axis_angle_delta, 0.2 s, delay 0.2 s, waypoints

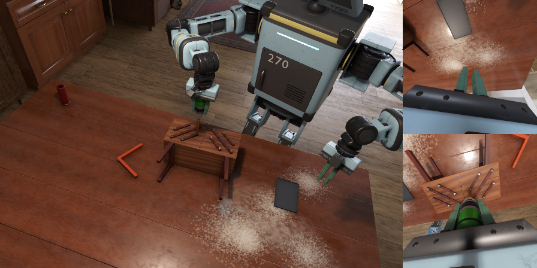R 458 -172 296, -1 -1 -100, 35 -94 1, 37. L 406 329 252, 34 -5 -94, 17 98 1, 12. Base. Camera 1143 270 1019, -59 -36 -73, -60 79 9

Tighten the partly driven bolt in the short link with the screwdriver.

right position: 0.0 -0.1 -0.3; rotation: -0.76 0.01 -0.65 0.3; gripper: 0.0
left position: 0.0 0.0 0.0
base: 0.0 0.0 0.0
